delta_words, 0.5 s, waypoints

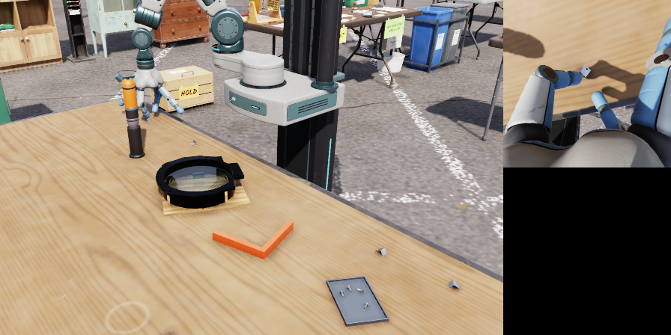R -365 559 1569, 1 100 0, 35 0 94, 30, tips 0 -25 157, 124 0 138, 0 25 157, -124 0 138. Base. Camera 1354, 0 45 89, 100 0 0

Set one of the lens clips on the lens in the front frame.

R right 2 up 4 near 18 open 1t500500500i500500500m500500500r500500500
